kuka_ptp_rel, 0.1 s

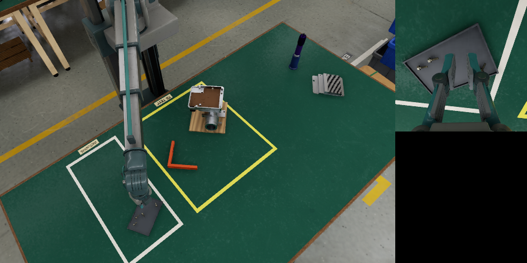R joints 30 84 213 213 -6 -87 -36, 796 -452 51, -9 -7 -99, -13 99 -6, 15. Torso joints 635. Base. Camera 1283 -489 1185, -45 31 -84, 62 78 -5

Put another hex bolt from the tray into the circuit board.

PTP_REL {A1 0.11, A2 -0.05, A3 2.1, A4 2.0, A5 -0.23, A6 -0.10, A7 0.67}
